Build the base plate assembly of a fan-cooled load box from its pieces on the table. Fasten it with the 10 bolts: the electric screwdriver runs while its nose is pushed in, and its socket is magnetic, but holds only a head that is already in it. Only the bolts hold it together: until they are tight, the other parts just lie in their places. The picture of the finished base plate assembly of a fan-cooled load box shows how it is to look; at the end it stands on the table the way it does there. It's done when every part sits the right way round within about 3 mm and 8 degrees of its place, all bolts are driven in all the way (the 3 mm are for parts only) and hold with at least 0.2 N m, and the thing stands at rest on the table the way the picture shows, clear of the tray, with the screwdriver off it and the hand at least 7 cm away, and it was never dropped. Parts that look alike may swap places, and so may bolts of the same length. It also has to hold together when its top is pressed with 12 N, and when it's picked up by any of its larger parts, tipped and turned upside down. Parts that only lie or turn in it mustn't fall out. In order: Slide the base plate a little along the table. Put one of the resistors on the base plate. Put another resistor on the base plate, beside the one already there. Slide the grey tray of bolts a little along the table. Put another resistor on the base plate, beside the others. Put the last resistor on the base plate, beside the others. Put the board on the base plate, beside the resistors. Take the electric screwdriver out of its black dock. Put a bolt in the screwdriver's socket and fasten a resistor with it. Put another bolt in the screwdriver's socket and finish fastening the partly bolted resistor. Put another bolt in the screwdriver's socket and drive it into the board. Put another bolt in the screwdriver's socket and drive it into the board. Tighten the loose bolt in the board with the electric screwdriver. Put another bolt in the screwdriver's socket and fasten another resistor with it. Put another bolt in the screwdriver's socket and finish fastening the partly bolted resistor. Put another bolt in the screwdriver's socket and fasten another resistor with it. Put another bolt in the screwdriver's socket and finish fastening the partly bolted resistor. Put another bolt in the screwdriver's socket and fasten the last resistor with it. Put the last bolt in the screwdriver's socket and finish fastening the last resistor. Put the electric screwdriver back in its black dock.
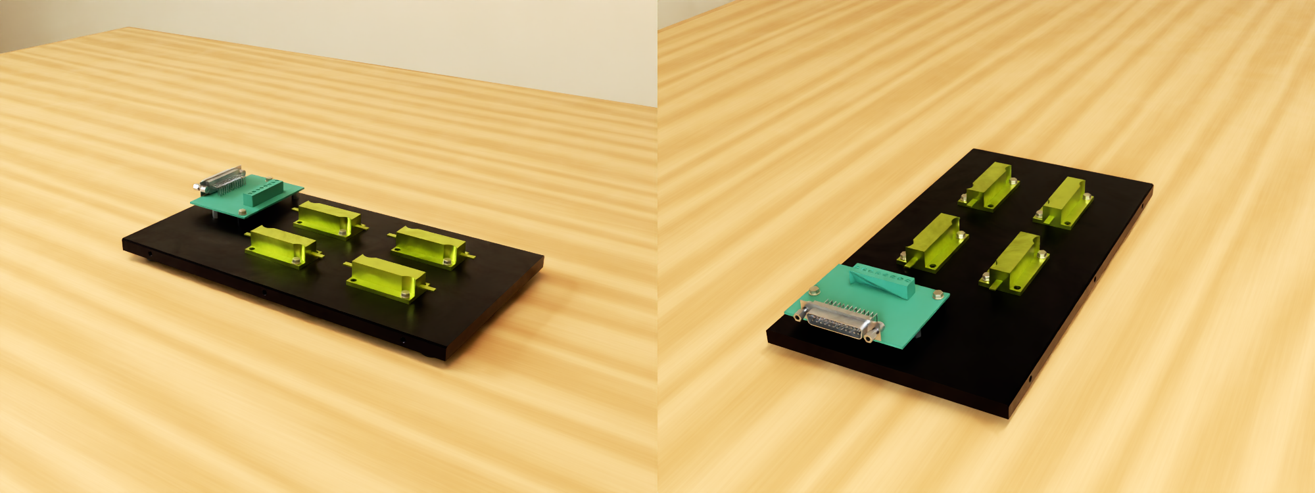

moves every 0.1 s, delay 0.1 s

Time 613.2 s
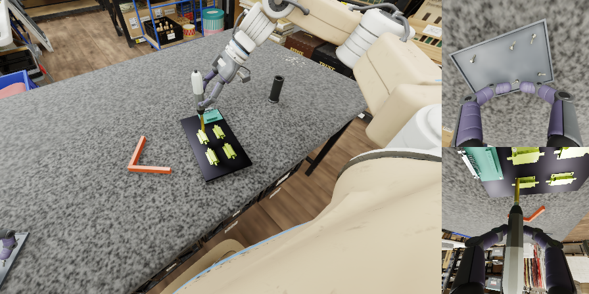C552 R486586362437576484524499403020t500482646i500518645e574540344 L375626263498600500522500598012t500515630i500486631e376528216 E463552

R500489498
R501493499
hold
R500498499
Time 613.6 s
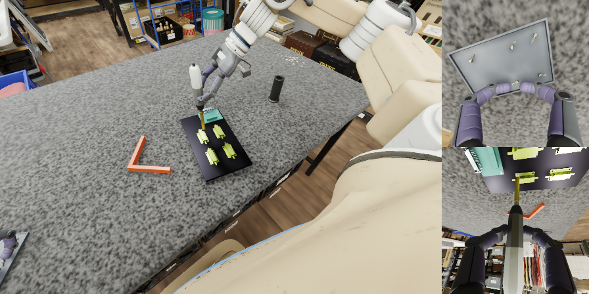C552 R486582362437576484524499403020t500482646i500518645e574536344 L375626263498600500521500598012t500515630i500486631e376528216 E463552

hold
Rt500534481
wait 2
L500500498
L500501498
L500502498
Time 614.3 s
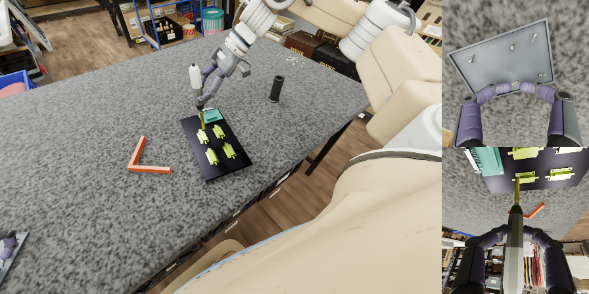C552 R486582362437576484524499403020t500482646i500518645e574536344 L375626263498600500521500598012t500515630i500486631e376528216 E463552

L500503499
L500503499
L500503499
L500499499
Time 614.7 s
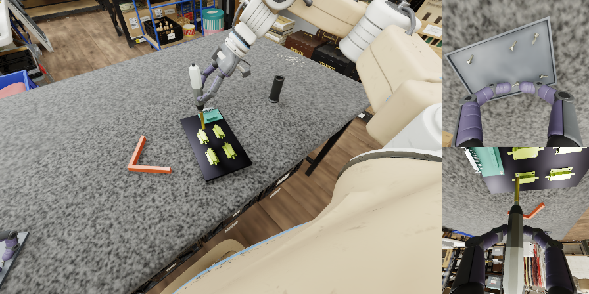C552 R486582362437576484524499403020t500482646i500518645e574536344 L375627263498600500521500598012t500515630i500486630e376529216 E463552

hold
hold
hold
Ri500456472
hold
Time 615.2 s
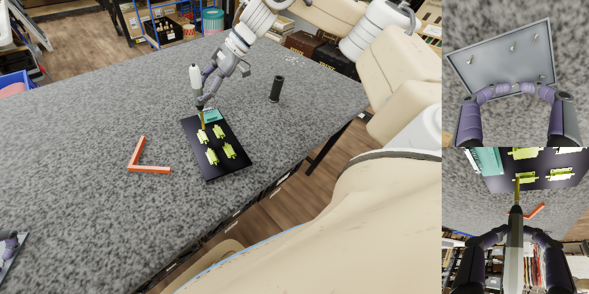C552 R486582362437576484524499403020t500482646i500518645e574536344 L375627263498600500521500598012t500515630i500486630e376529216 E463552

Lt500497501i500502501
Lt500495500i500505500
Lt500495500
Lt500496500i500505500
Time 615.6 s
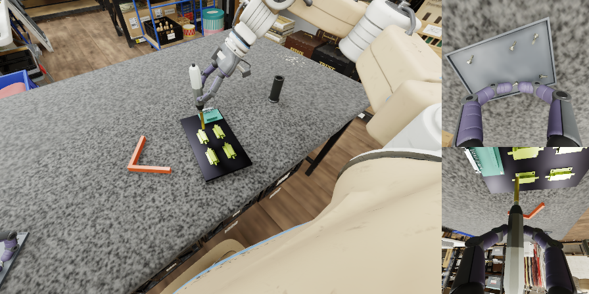C552 R486582362437576484524499403020t500482646i500518645e574536344 L375627263498600500521500598005t500511630i500489631e376529216 E463552

Lt500497500i500505500
Lt500497500i500505500
Lt500497500
L501500499t500499499i500503498
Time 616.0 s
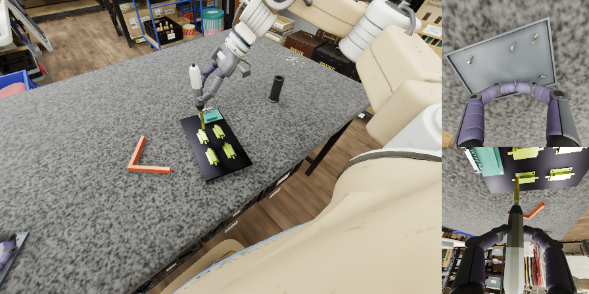C552 R486582362437576484524499403020t500482646i500518645e574536344 L375627263498600500521500598000t500507630i500493631e376529216 E463552

Lt500499498i500504497
Lt500497497i500507496
Lt500496498
Lt500495498i500507497
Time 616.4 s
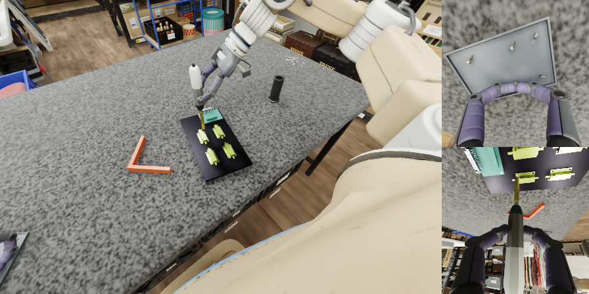C552 R486582362437576484524499403020t500482646i500518645e574536344 L375627263498600500521500598000t500508629i500494630e376529216 E463552

Li500508496
Rt500534480 L500500498t500494497i500509495
Li500510494
Lt500493496i500511494
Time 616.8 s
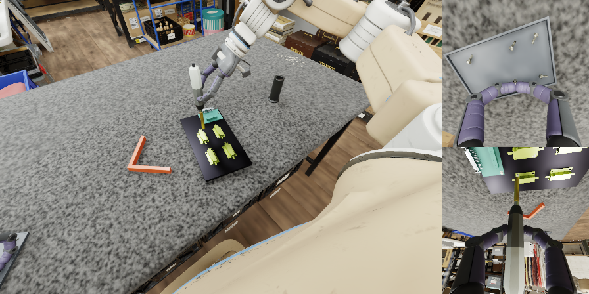C552 R485582362437576484524499403020t500482645i500519645e573536344 L375627263498600500521500598000t500507630i500494630e376529216 E463552

Rt500533481i500455471 Li500511493
Lt500492495i500512492e497516497
L500499498i500513492
L500496498
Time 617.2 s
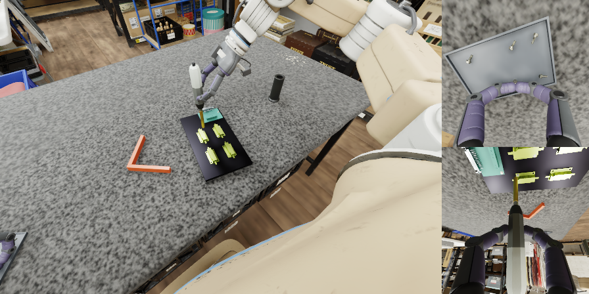C552 R486581362437576484524499403020t500483645i500519646e573535344 L375625263498600500521500598000t500507629i500494630e375529215 E463552

L500492500i500514492
L500488499t500492495i500514491
L500484499
L500485498
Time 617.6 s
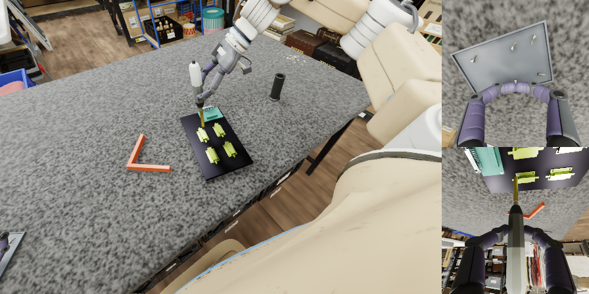C552 R486580362437576484524499403020t500483645i500519646e574535344 L375622262498600500521500598000t500507630i500494631e375529214 E463552

L501489499
hold
Ri500454470 L500498499
hold
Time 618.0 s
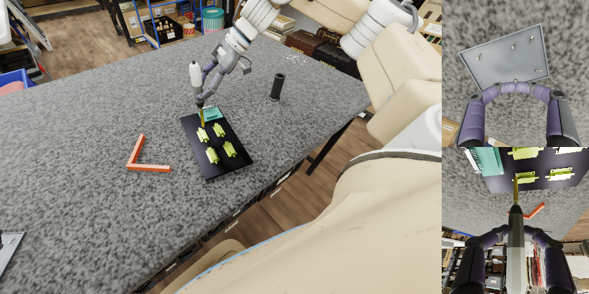C552 R486580362437576484524499403020t500483645i500519646e573535344 L375618262498600500521500598000t500507630i500494631e375526213 E463552

hold
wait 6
R497496498498503499500 L502498499500497500500
R493494498496507498500e491493502 L503497501501493499500
R486492497492512496500 L506497503501485499500
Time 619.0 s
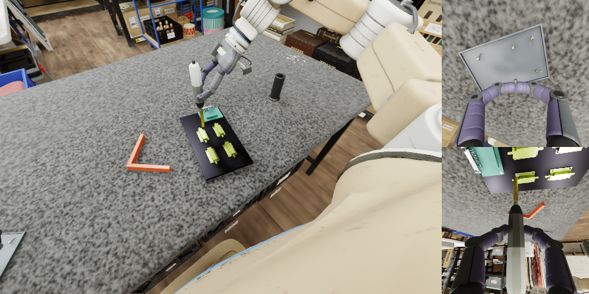C552 R485580362438576484522498403020t500483645i500519646e573535344 L375618262498600500520500598000t500507630i500494631e375526213 E463552

R480491495488518494500e479487503 L509498505501477499500
R474493494483525492500 L513500507501466499500i500514490e503504507
R470493494480530491500e467487502 L515498509502458498500
R470498492478534489500 L517498510501452497500
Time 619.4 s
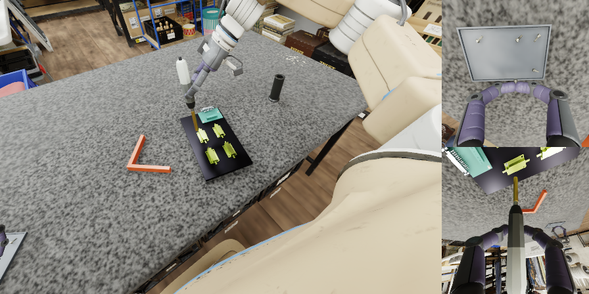C552 R477577361440579486496480402020t500482645i500519646e565531345 L379618265500600501486499599000t500507630i500494631e376527215 E463552

R472502491477536489500e465486499 L518498511501449497500e503503510
R476512489476537488500 L518502510501448496500
R479511488476537489500e469497497 L518499512501448495500e503507508
R483514484476536489500 L518500512500448494500
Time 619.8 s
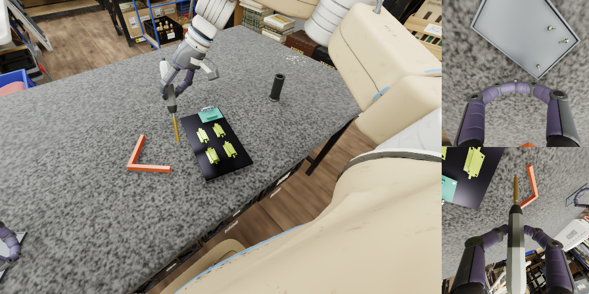C552 R465580357447584487445455429020t500482645i500519646e551528345 L387618270503600504424500565000t500507630i500494631e377529218 E463552

R487515481475537489500e476503497 L519501512499448493500e504505511
R490516476476536488500 L518501512499449493500
R492516471476536488500e485508498 L518499512498448492500e504506508
R494519466476537488500e490512499 L518501511497447492500
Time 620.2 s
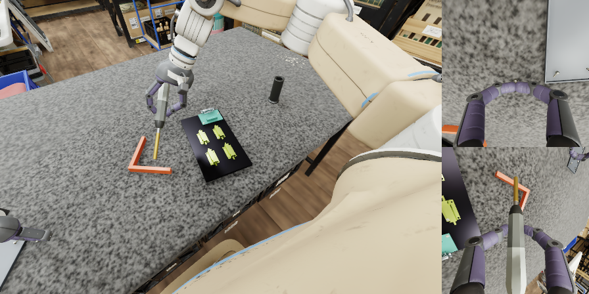C552 R458590350453587483414451486020t500482645i500519646e542532345 L395622277508599507401509495000t500507630i500494631e378534222 E463552

R495514465477535489500 L517498512497449492500e503511507
R495514462477534490500 L517498511496449491500
R494517460478532491500 L518499511496450490500e504503508
R494523461481528491500 L518503510495450490500
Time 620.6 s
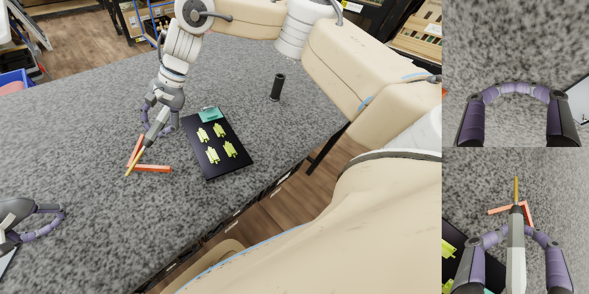C552 R455595335457587476416471546020t500482645i500519646e539535344 L402619282514598511434518427000t500507630i500494631e379535224 E463552

R491521464484523493500 L517500512494449489500
R489520469488517495500t500533482 L518501511493450489500
R488519474492512496500 L517501511493453489500
R490516481495507498500 L515503510494458490500e504511506
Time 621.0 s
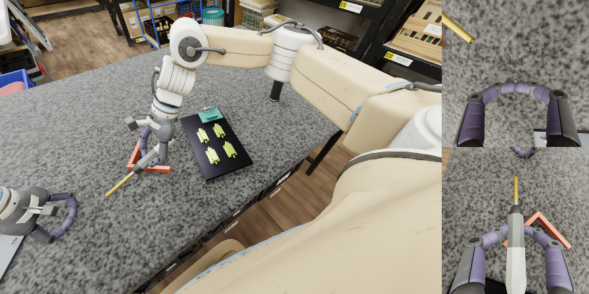C552 R451605320457585470436495577020t500482645i500519646e535546343 L409620288520597514504514401000t500507630i500494631e381540227 E463552

R492511488 L512506508495466492500
R494507493 L509508505496475494500
R496504496e493507497 L506508502497484496500
L504507500499492498500
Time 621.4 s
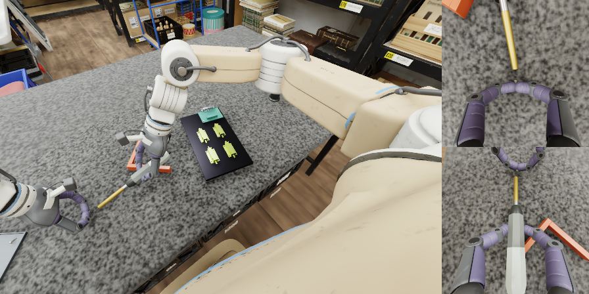C552 R446611314457585469441500581020t500482645i500519646e530550340 L414623292524595518554502416000t500507630i500494631e382545229 E463552

L502504500
R501497500 L501501499
L501500499
L501499499500500500500
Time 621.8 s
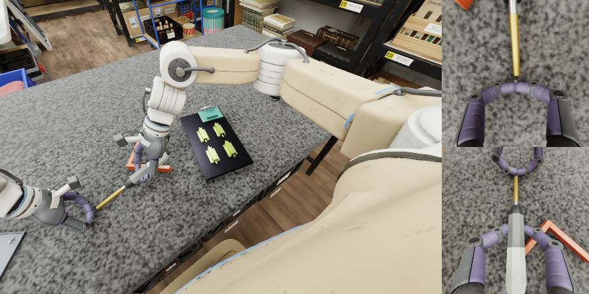C552 R446611314457585469441499581020t500482645i500519646e530551340 L415625292525595518560500420000t500507630i500494631e382546229 E463552

L501499499
R501498499
hold
L501499499t500492495
L501500499
hold
L500501499
hold
L501500499
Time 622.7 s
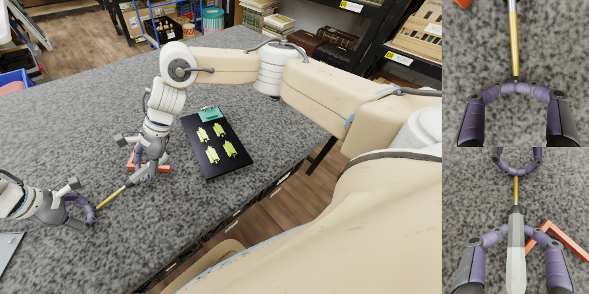C552 R446611314457585469441499581020t500482645i500519646e530551340 L415625292525595519560500420000t500507630i500494631e382547229 E463552

hold
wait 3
Le503511501
hold
Lt500493496
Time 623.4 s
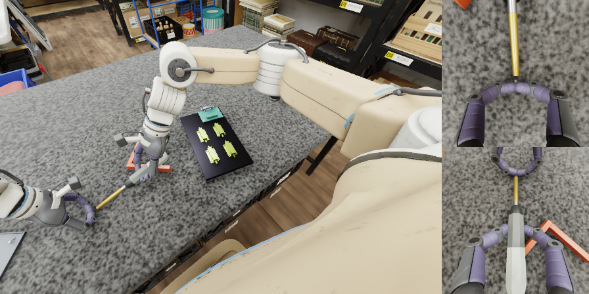C552 R446611314457585469441499581020t500482645i500519646e530551340 L415625292525595519560500420000t500507630i500494631e383548229 E463552

hold
hold
hold
hold
hold
Li500514489
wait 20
Ri500454469
hold
R501499499
R500502499
R498506498
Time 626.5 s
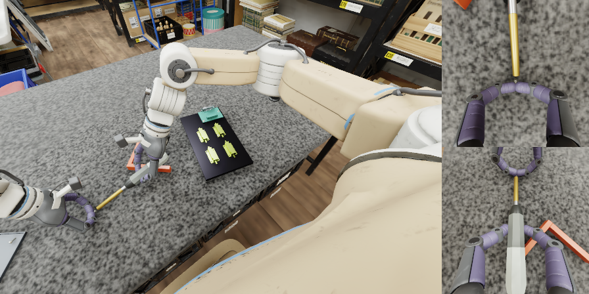C552 R446612314457585469441499581020t500482645i500519646e530551340 L415626292525595519560500420000t500507630i500494631e383550229 E463552

R498504497500501500500 L500499499i500515489
R498501497 L500500499
R498498497
R498498498
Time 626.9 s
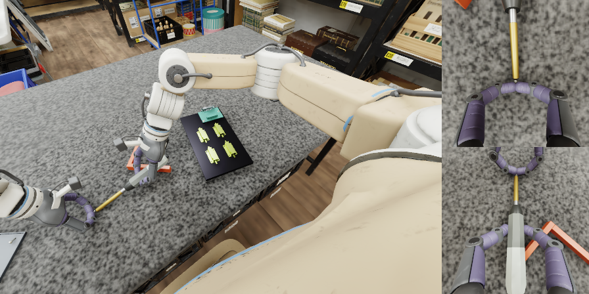C552 R444614313457585469441500581020t500482645i500519646e529553339 L415626292525595518560500420000t500507630i500494631e383549229 E463552

R498498498
R498498497
R497498495t500532482
R496498495
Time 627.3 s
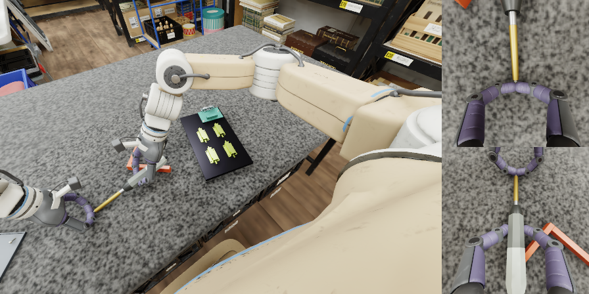C552 R443614313457585469441500581020t500483645i500519646e528553339 L415626292525595518560500420000t500507630i500494631e383550229 E463552

R496499495
R496499495
R496498495
R496498495
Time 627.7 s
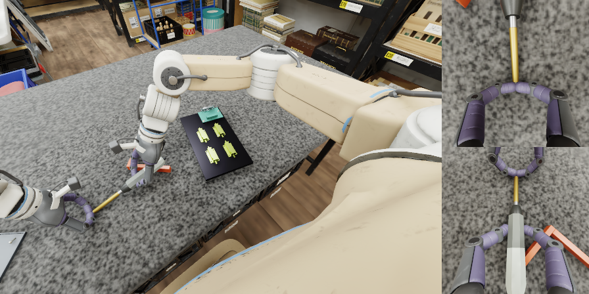C552 R442614312457585469442500581020t500482645i500519646e526553338 L414626292524595518560500420000t500507630i500494631e382549228 E463552

R496498496
R497498496 L503501500
R498498496 L504500500t500494497i500514489
Lt500495499i500512492
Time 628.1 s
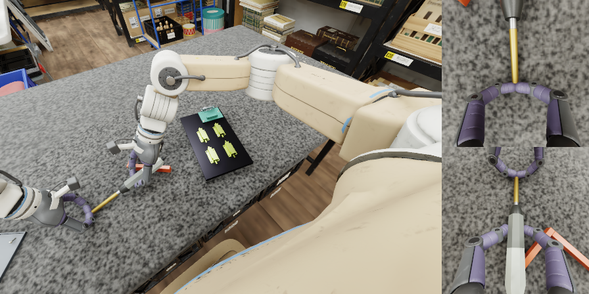C552 R442614311457585469442500581020t500482645i500519645e525553338 L414626292524595518560500420000t500507629i500494630e383549228 E463552

Lt500498500i500509494
Li500508494
R500499498 Lt500499500i500507495
R502499500
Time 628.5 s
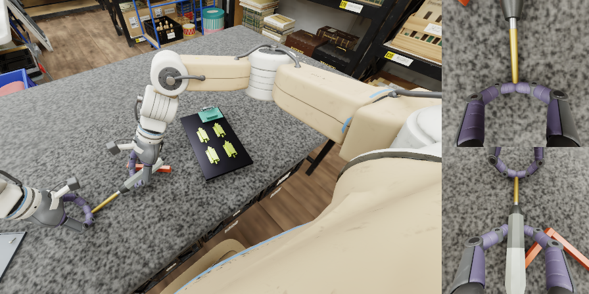C552 R442614311457585469442500581020t500482645i500519646e525553338 L414626292524595518560500420000t500507629i500494630e383549228 E463552

R503498501
R504498501
R503498500 Lt500498500
Lt500497500i500508495
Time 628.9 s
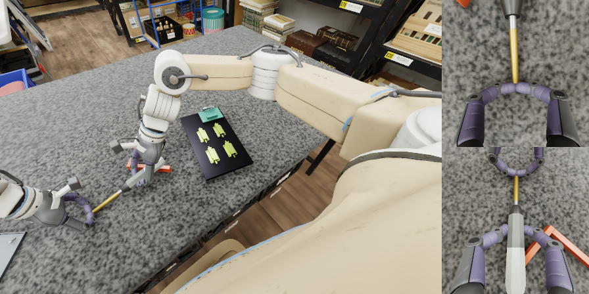C552 R443614312457585469441500581020t500482645i500519646e527553339 L415626292525595518560500420000t500508629i500494630e383550229 E463552

Lt500496499i500509494
hold
Li500511493
Lt500495498i500511492
Li500512492
Lt500494497i500513491
hold
Lt500493497i500514490
Li500515489
hold
Li500514490
Lt500496499i500511493
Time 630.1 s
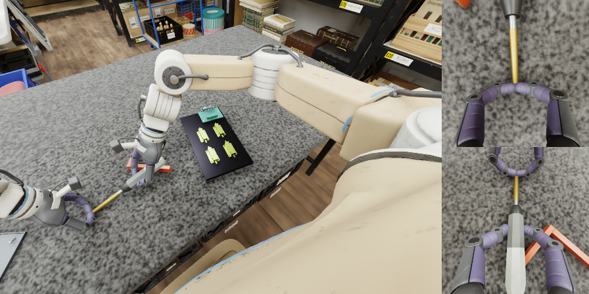C552 R443614312457585469441500581020t500482645i500519646e527553339 L415626292525595518560500420000t500507630i500494630e383550229 E463552

Lt500499500i500507495
hold
hold
L502500499
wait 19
Li500506496
Lt500499500i500503498
L501499499t500501500i500499500
R502497500 L500497498t500503500i500497500
L499493497t500501500i500499500e498493500
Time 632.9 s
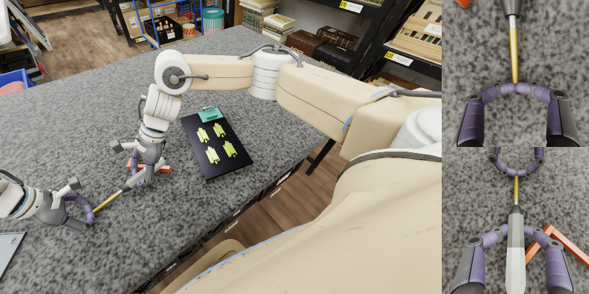C552 R443614312457585469441500581020t500482645i500519646e527553339 L415626292525595518560500420000t500508629i500494630e383550229 E463552

R505494502 L494488495500501501500t500504500i500495500
R508490504 L488486493500503501500t500504500i500495500e496482497
R511483507501499500500 L482486490499507502500
R514479509501498500500 L475488486499510504500i500497501e495477495
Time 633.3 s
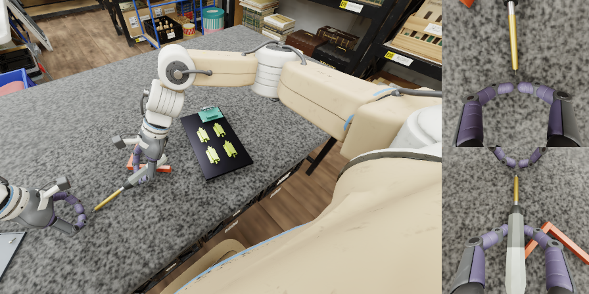C552 R445611314456585469441499581020t500482645i500519646e529552340 L411622290524595517557501418007t500513629i500489630e381545227 E463552

R515475515503494502500 L467492483499513505500t500501501
R514469522507489504500 L459493481498517507500
R513468528512483506500e511468506 L455495480497520508500t500501500i500499500e499479497
R512471533516477507500 L453496479498521508500
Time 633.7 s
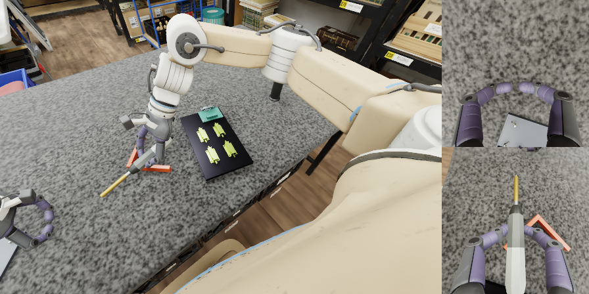C552 R451600321457585471432491573020t500482645i500519646e534545343 L395618283519598511538503407010t500514630i500487631e378537223 E463552

R511473536520471510500 L453496478498520508500e500483497
R510476535522467511500 L454496478498520508500
R510477533524465512500e511476501 L457497479498520508500
R509479530525464513500 L462501480498518508500
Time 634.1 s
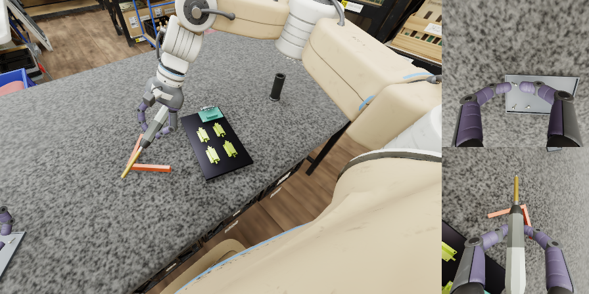C552 R455590336455587477412463531020t500482645i500519646e540533344 L375617274510599504508503400011t500514630i500486631e378529220 E463552

R509479525526463513500 L468502483498514507500
R511479520526464513500 L476501487498511505500
R514478515526463513500 L484501491499507503500
R516480510525464512500 L493501496500503502500
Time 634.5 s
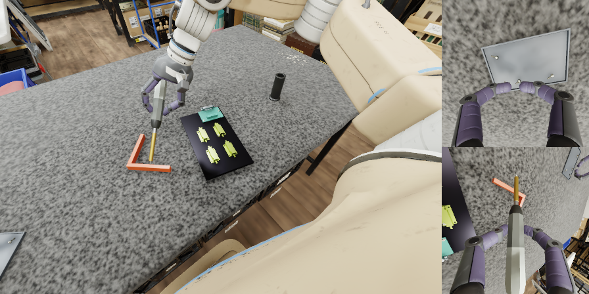C552 R460582347449585484422447468020t500482645i500519646e547525345 L362618267503600500488500401011t500514630i500486631e377527219 E463552

R520481507526463513500 L498501498
R524482504525463513500 L501500499500501501500
R528484502525463513500
R531487500525464512500
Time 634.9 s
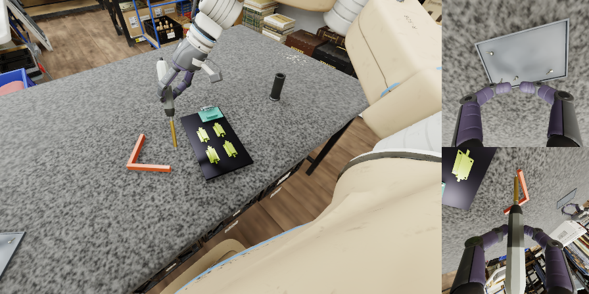C552 R468574350442580486463458417020t500482645i500519646e560523344 L360619267501600500486500401011t500514630i500486631e377528218 E463552

R532492499523466512500
R531498499520470510500
R526504498516476508500
R520508498512482506500
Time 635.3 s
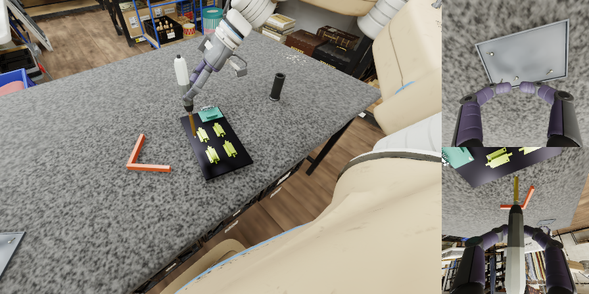C552 R481573350436575483512487402020t500482645i500519646e575524342 L360619267501600500486500401011t500514630i500486631e377528218 E463552

R511511498507490503500
R506512499503495501500
R502509499501498500500
R501505499
